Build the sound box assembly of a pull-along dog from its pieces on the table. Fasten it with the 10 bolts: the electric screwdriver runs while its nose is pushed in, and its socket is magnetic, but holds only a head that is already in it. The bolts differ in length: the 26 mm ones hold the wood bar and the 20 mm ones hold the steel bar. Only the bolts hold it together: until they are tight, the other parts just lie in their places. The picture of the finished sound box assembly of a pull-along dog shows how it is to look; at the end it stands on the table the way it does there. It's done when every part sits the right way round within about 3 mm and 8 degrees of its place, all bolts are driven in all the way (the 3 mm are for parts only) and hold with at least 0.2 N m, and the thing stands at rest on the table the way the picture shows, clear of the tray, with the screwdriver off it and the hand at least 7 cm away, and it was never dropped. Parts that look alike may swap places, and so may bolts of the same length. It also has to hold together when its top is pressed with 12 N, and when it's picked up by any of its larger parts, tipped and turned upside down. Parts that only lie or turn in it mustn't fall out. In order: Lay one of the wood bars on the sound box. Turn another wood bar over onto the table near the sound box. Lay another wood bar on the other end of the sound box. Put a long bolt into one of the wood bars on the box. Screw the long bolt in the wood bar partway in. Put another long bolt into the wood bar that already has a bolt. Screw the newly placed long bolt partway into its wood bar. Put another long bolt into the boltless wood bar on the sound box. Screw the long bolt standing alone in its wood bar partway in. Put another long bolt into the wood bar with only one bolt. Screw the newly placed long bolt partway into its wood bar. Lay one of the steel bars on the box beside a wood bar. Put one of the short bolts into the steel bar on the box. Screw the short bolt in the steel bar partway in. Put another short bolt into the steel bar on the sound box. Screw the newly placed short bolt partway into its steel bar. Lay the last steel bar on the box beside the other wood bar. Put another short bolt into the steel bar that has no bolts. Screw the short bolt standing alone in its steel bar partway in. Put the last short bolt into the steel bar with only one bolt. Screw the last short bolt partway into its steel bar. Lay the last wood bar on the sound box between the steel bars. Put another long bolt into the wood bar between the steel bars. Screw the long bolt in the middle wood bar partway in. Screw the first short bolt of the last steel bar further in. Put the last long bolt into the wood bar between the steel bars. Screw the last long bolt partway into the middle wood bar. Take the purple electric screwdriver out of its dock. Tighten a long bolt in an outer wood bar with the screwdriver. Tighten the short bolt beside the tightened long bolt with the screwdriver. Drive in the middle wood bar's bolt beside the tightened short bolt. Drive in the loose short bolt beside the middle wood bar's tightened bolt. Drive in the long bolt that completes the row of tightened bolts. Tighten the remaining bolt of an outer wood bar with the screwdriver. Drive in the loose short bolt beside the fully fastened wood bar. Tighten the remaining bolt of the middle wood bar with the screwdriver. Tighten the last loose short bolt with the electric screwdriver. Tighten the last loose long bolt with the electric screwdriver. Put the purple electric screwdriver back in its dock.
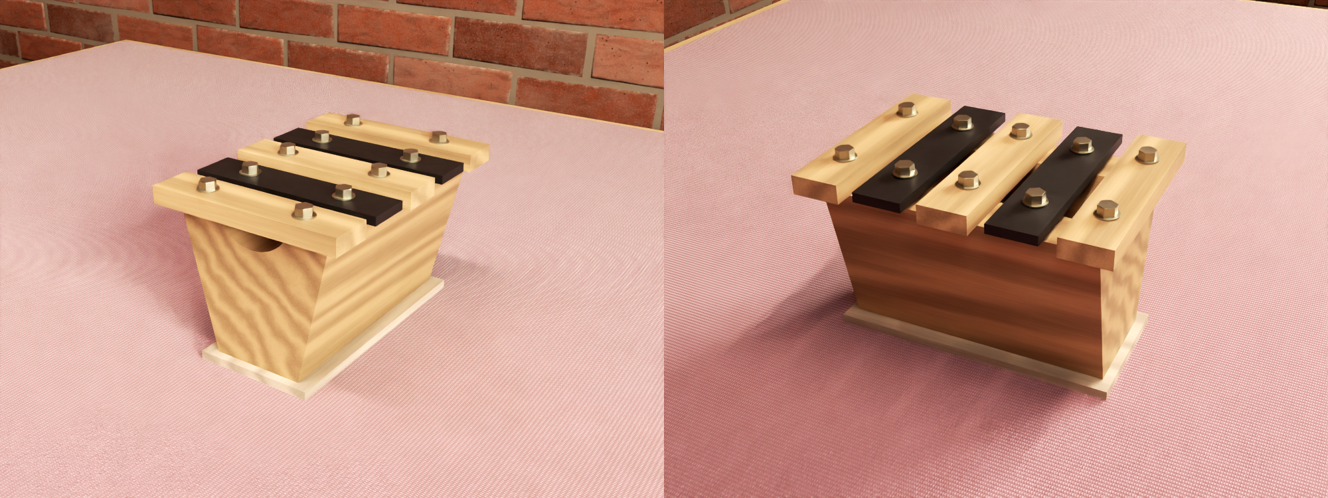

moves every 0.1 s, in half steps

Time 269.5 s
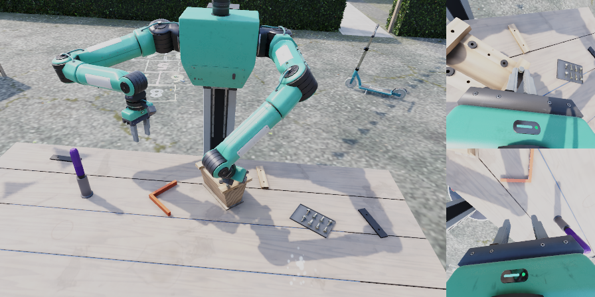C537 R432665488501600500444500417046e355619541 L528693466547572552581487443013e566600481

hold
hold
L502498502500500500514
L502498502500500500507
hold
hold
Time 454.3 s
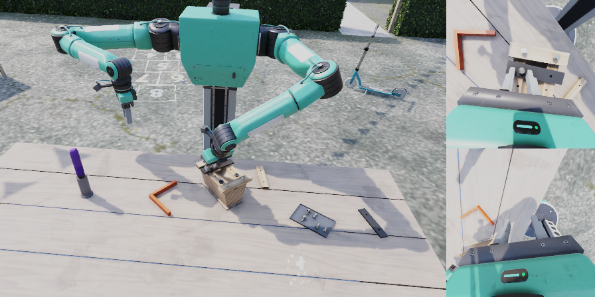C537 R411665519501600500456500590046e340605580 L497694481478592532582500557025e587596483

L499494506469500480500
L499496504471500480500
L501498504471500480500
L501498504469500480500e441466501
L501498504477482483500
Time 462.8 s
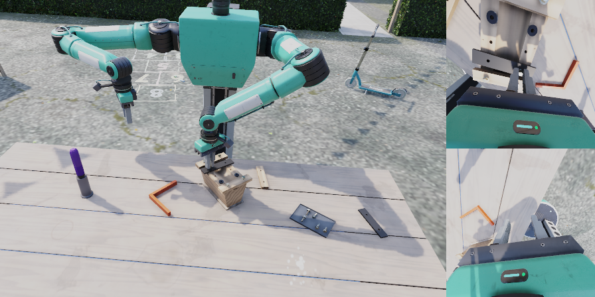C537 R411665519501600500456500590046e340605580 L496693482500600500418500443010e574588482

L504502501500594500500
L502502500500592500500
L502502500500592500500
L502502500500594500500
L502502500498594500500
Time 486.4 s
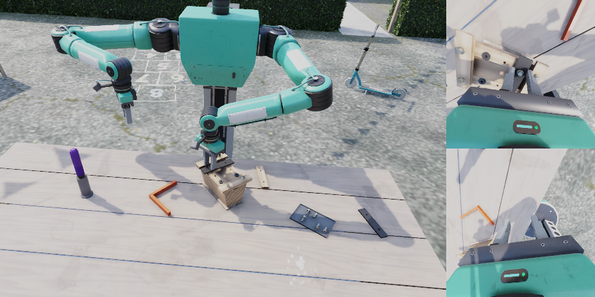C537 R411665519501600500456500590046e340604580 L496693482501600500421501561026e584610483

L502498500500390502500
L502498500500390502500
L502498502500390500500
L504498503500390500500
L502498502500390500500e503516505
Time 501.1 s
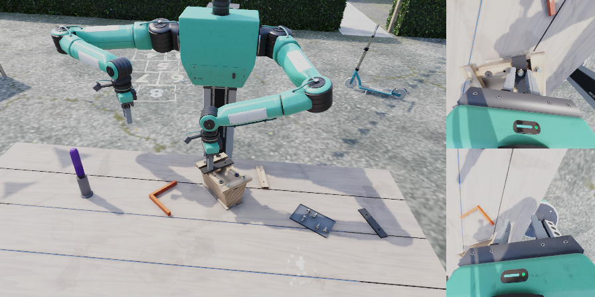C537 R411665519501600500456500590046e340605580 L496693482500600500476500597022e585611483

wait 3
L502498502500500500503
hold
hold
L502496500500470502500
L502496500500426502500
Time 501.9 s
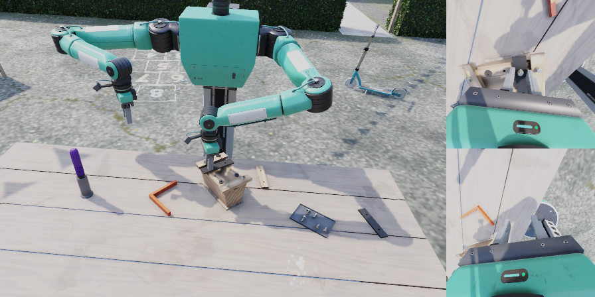C537 R411665519501600500456500590046e340605580 L496693482500600500468500595025e585612483

L504498501500398500500
L502500502500390500500
L502500502500390500500
L504498503500390500500
L504498501500390500500
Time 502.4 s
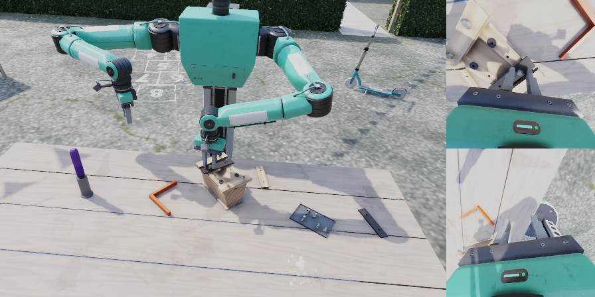C537 R411665519501600500456500590046e340605580 L496693482500600500403500524025e586617485

L502498500498390500500
L502498502500388500500
L499498504500390500500
L502500502500390500500
L502498502498392500500
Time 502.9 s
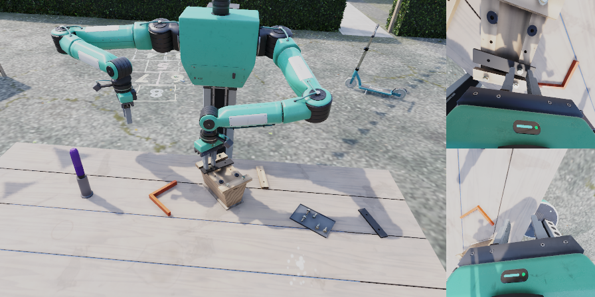C537 R411665519501600500456500590046e340605580 L496693482501600501430501429025e587623486

L504498503498390500500
L502498502500390502500
L502498502500390502500
L502498500500388500500
L502500500500390500500
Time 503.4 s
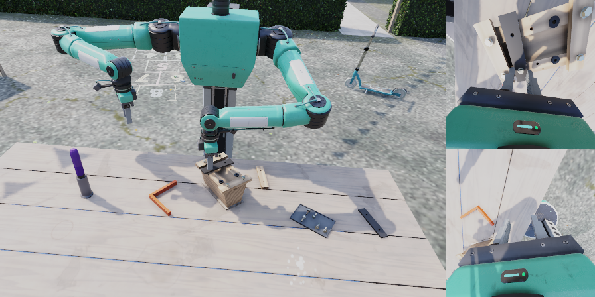C537 R411665519501600500456500590046e340605580 L496693482500600501526501403025e588631488

L502500500500390500500
L502498502500388500500
L502498502498390500500
L502498502498392500500
L502500502500390500500
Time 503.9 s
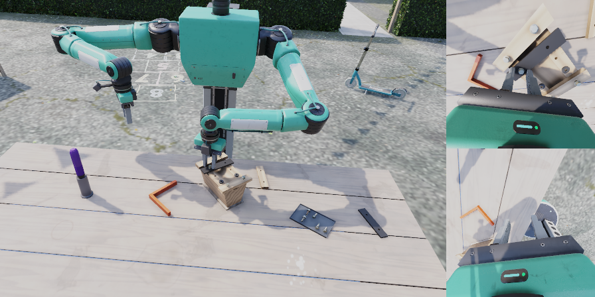C537 R411665519501600500456500590046e340605580 L496693482500600501596500473025e588639492

L502500502500388500500
L500500502500390500500
L500498502500392500500
L502498500500390500500
L504498501500390500500
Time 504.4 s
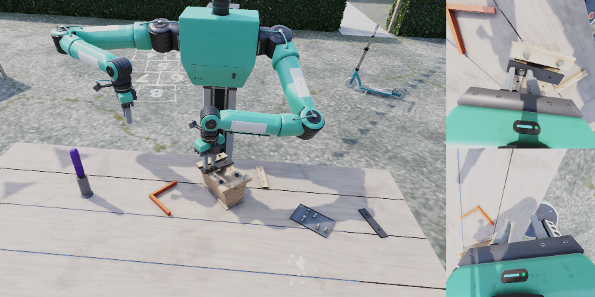C537 R411665519501600500456500590046e340605580 L495693482500600501572500569025e587649496

L504500503500390500500
L502500502500418500500
L502500502500462500500
hold
hold
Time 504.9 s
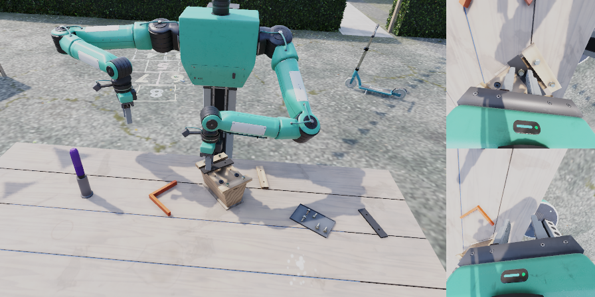C537 R411665519501600500456500590046e340605580 L496693482499600501522500597025e586655500

hold
hold
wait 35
L502498502500500500492
hold
L504500503500500500485
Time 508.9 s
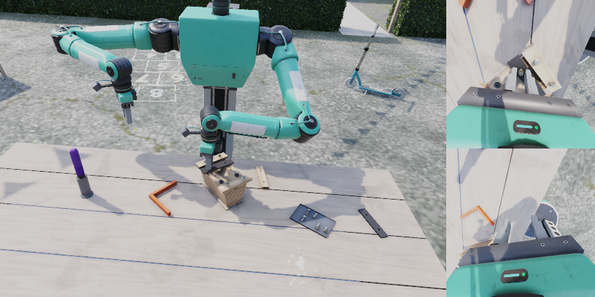C537 R411665519501600500456500590046e340605580 L496693482500600501523499597010e586655500

hold
L504500503
L504502503
hold
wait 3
L502504502
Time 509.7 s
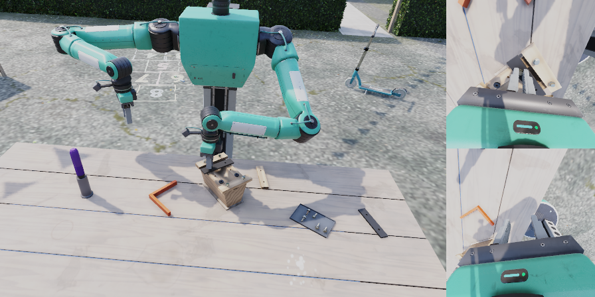C537 R411665519501600500456500590046e340605580 L496693482499600500523500597009e586655500

L502502502500528500500
L502502502500564500500
L502502502500586500500
L502502502500592500500
L502502500500592500500
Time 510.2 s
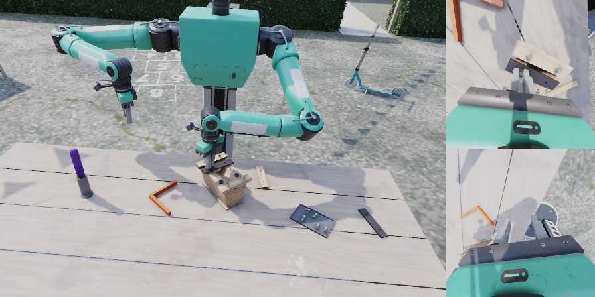C537 R411665519501600500456500590046e340605580 L496693482500600501572500570009e587649497

L502502500500592500500
L502500500498592500500
L502500502498592500500
L502500500500592500500
L502502500500592500500
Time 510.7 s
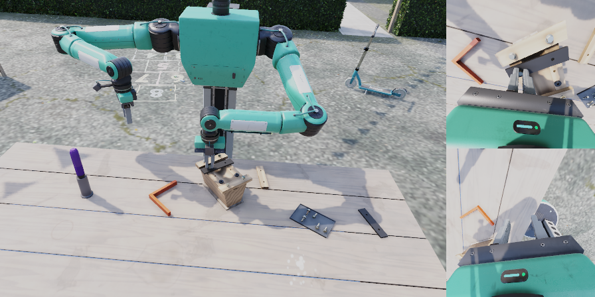C537 R411665519501600500456500590046e340605580 L496693482501600501600500491009e588641493

L502502500500592502500
L502500500500592502500
L502500500500592500500
L502502500500592500500
L502502500500592500500
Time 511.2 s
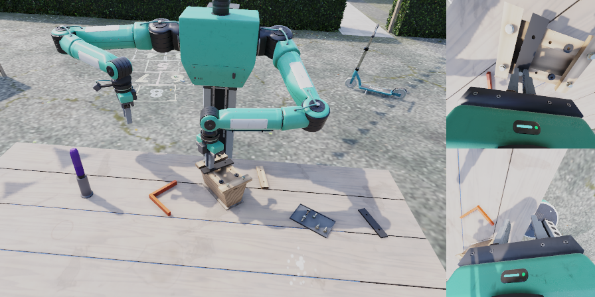C537 R411665519501600500456500590046e340605580 L496693482501600501558500418009e588634490

L502500500500592502500
L502500500500592502500
L502502500500590502500
L502500502498590500500
L502500502500590500500
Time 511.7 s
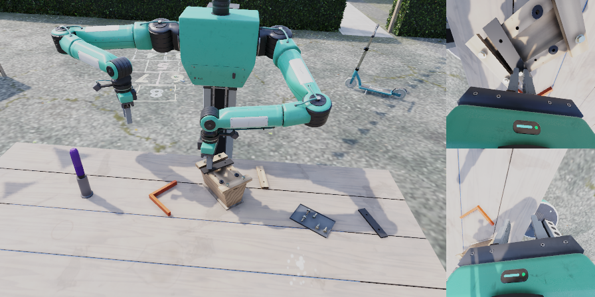C537 R411665519501600500456500590046e340605580 L496694482501600500476501403009e588628487

L502502502500594500500
L502502502500592500500
L502502502500590500500
L502502502500592500500
L502502502500592500500
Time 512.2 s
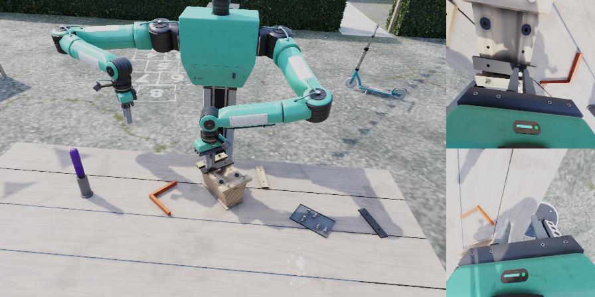C537 R411665519501600500456500590046e340605580 L496694482501600500410501455009e587622486

L502500502500592500500
L502500502500592500500
L502502502500592500500
L502502502500592500500
L502500502500590500500
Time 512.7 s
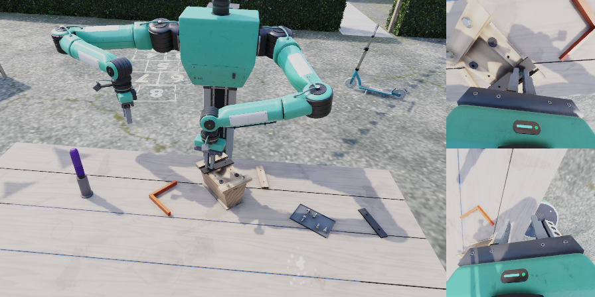C537 R411665519501600500456500590046e340605580 L496694482500600500408500540009e586617485

L502500502500590500500
L502502502500592500500
L504502503498592500500
L504500503498584500500
L504500503500550500500
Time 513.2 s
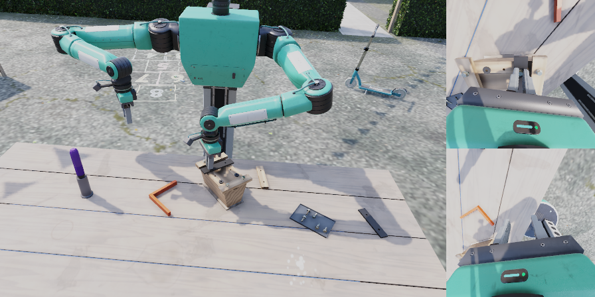C537 R411665519501600500456500590046e340605580 L496694482500600500468500595009e585613484

hold
hold
hold
Le500512502
L504498503
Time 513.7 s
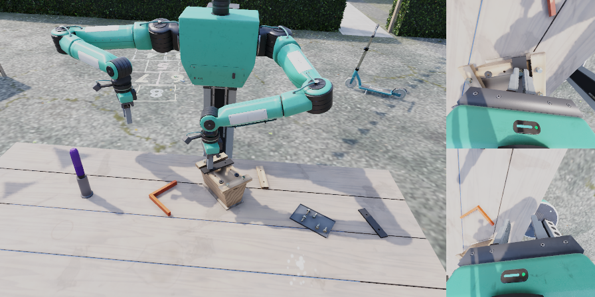C537 R411665519501600500456500590046e340605580 L496694482500600500475500597009e585613484

L504494503
hold
hold
hold
hold
hold
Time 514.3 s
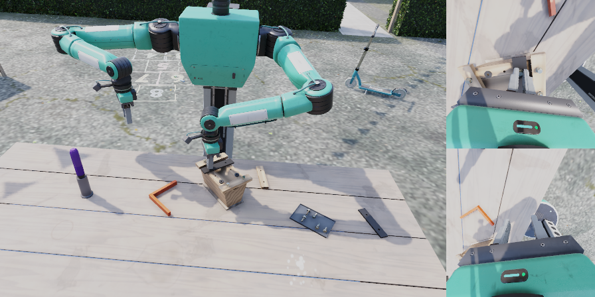C537 R411665519501600500456500590046e340605580 L496694482500600500475500597009e586614484

hold
hold
hold
hold
hold
hold
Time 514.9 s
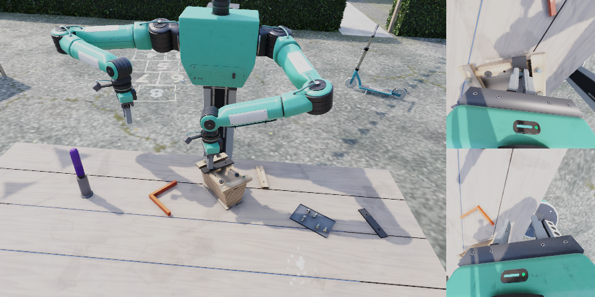C537 R411665519501600500456500590046e340605580 L496694482500600500475500597009e586614484

hold
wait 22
L502494502500500500513
hold
hold
hold
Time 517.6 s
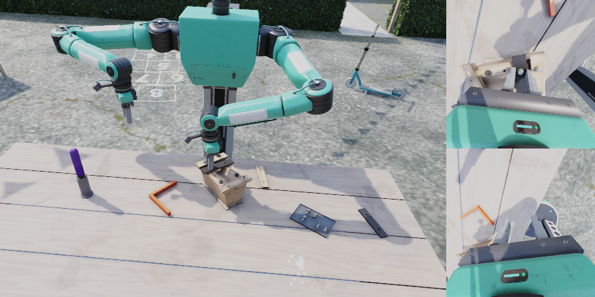C537 R411665519501600500456500590046e340605580 L496693482500600500475500597022e586613484

hold
hold
hold
hold
hold
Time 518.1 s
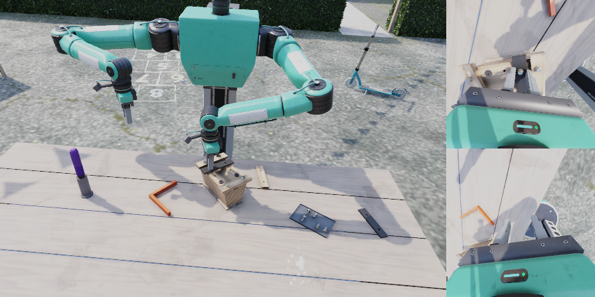C537 R411665519501600500456500590046e340605580 L496693482500600500475500597022e586613484

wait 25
L502496500
L502492502
L504482501498498500500
L506472501498494502500
L515462497497480504500
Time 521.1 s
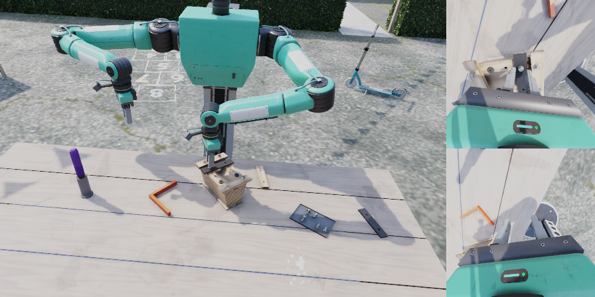C537 R411665519501600500456500590046e340605580 L497689482499600499471501596022e587611484

L530456492497460507500
L548462485495444513500
L564480484495434515500
L570490483495428515500
L569490483495426515500
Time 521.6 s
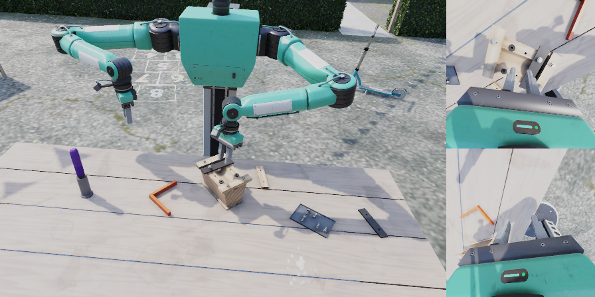C537 R411665519501600500456500590046e340605580 L511682477490599491423498564022e605610490

L569492483497426518500
L568496485498426520500
L567500482500426522500
L565500482502428523503
L565504482503430525500
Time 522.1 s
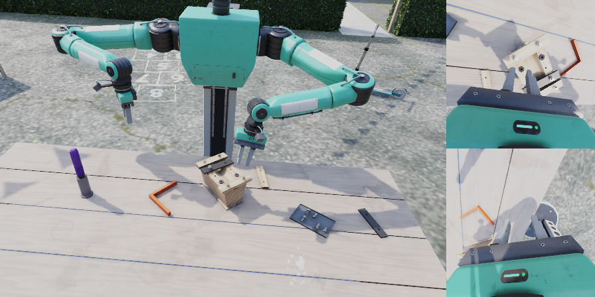C537 R411665519501600500456500590046e340605580 L529682472480596481402480501025e627614504

L565510480503430527500e564512561
L565514480505430527496
L563514480507430530495
L565516480506430532500
L567518480506430532500
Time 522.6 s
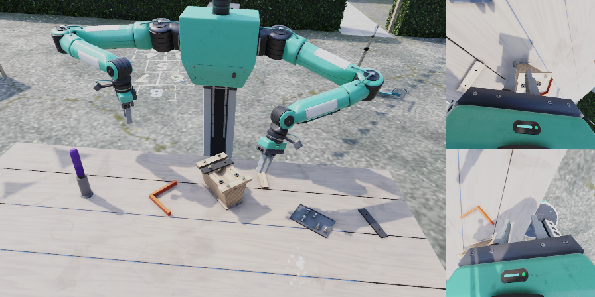C537 R411665519501600500456500590046e340604580 L546686466471591469432458440020e643618521

L567522482508432532500
L565524482508434534500
L565526480509434536500
L567528482509436536500e527498550
L568532485511436537500
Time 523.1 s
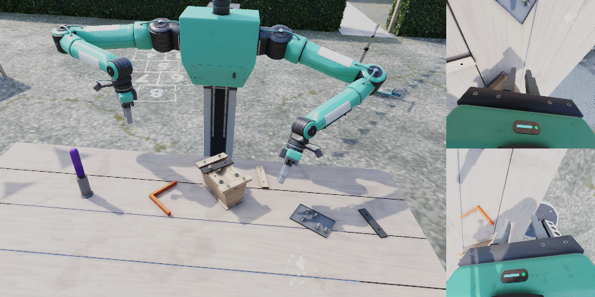C537 R411665519501600500456500590046e340605580 L564693461465583457495453412020e653619538

L568534485512436541500
L564538484514440543500
L563540481514440545500
L563540481514442545500
L565538482514444545500
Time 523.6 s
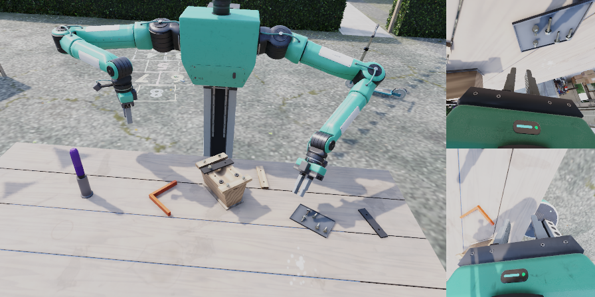C537 R411665519501600500456500590046e340605580 L581704456460574447559477423020e657621548

L562534483512448541500
L551534487512458535500
L536532493507470526500
L521530496503480515500
L510528500503490507500
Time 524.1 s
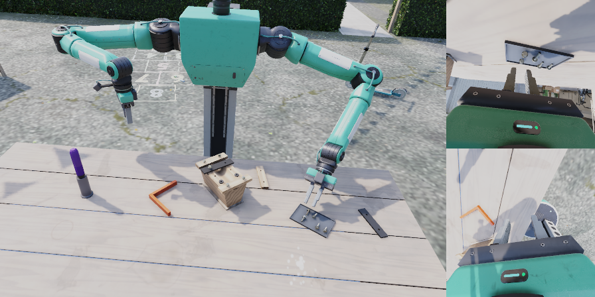C537 R411665519500600500456500590046e340605580 L592714453459569440583500444020e657625552

L502524498
L500516498
L500508502
hold
hold
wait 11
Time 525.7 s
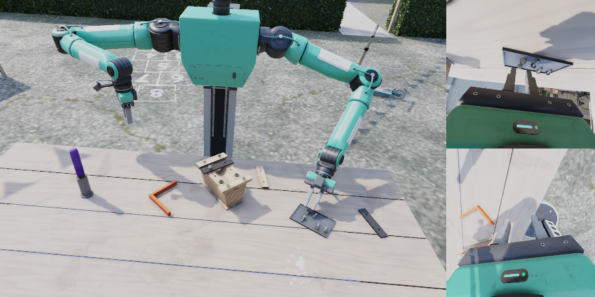C537 R411665519500600500456500590046e340605580 L592717452459569440583501445020e656627551

L502502502
L504506503498498500500
L502508502
L502508502
L502506502
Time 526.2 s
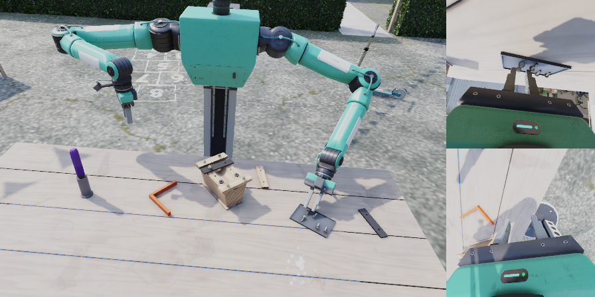C537 R411665519500600500456500590046e340605580 L593719452460568439584500445020e656628551

L501506504
L499508504
L499508504
L500508502
L500508500500498500500
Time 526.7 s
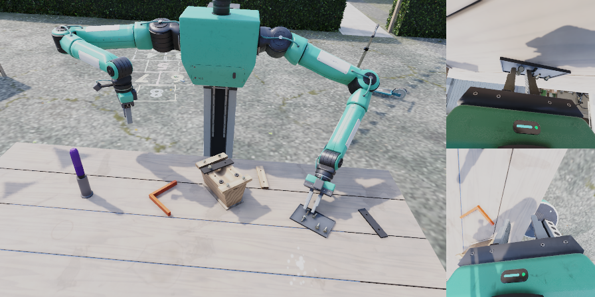C537 R411665519500600500456500590046e340605580 L593721453460568439584500445020e655630551

L500506500
L500506502
L500504502
L500504502
L500498502
hold
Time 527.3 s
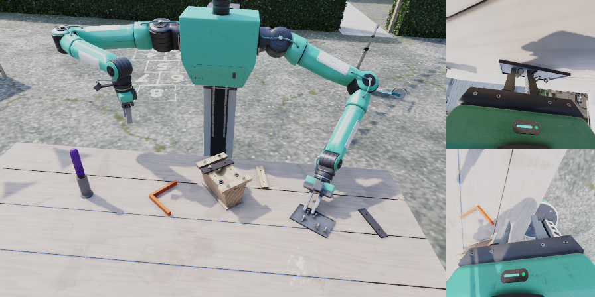C537 R411665519500600500456500590046e340605580 L593723453460568439584500446020e655631551

hold
hold
hold
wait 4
L500498502500500500480
hold
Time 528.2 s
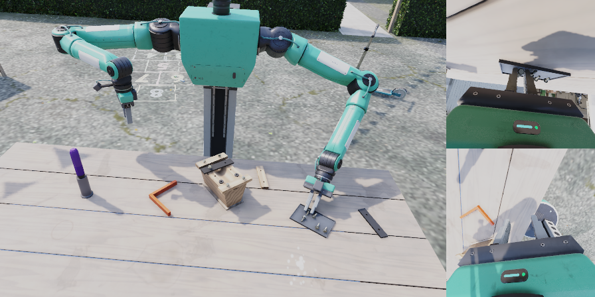C537 R411665519500600500456500590046e340605580 L593723453460568439584500446014e655631551

hold
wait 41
L499494504
L499480504502498502500
L495462505507496505500
L482444509514490511500
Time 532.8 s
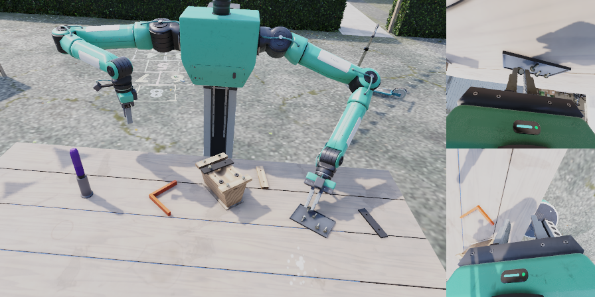C537 R411665519500600500456500590046e340605580 L592717453460570440585505448013e656628552

L466436516519484516500
L446436526528478522500
L434438536534474523500
L428438537538470526500
L426440535538468526500e495498483
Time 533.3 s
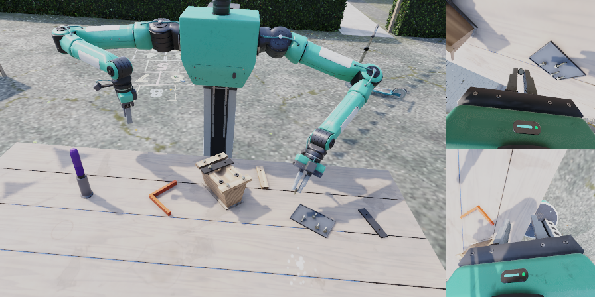C537 R411665519500600500456500590046e340605580 L577700461458577452591535476013e657624553

L422444536540466524500
L419448539544464523500
L417452539546462523500
L413456540549458522500
L410462544551456520500
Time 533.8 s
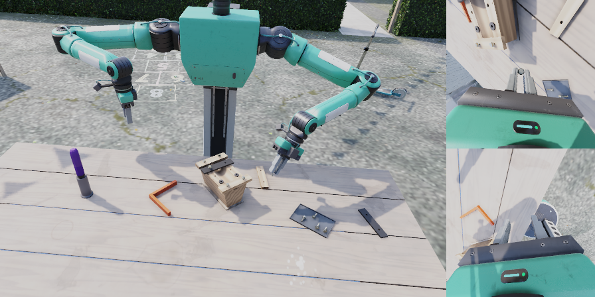C537 R411665519500600500456500590046e340605580 L554687471455584471581552528013e653629545

L412470546552456518500e463534448
L409476550553452518500
L407482549554452514500
L407488547555452511500
L410494542553452508500
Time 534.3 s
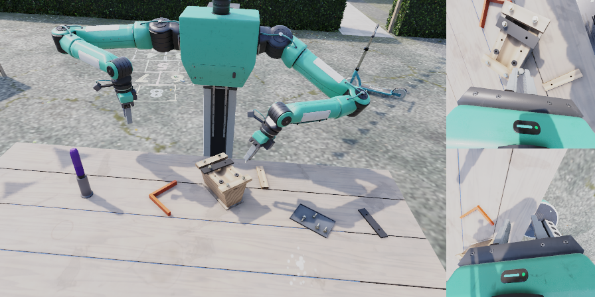C537 R411665519500600500456500590046e340604580 L529683484452587494549533580013e640641530

L417504539552452504500e436544449
L430510537549458501500
L445510532538468501500
L459512525526476501500
L475516515516486501500
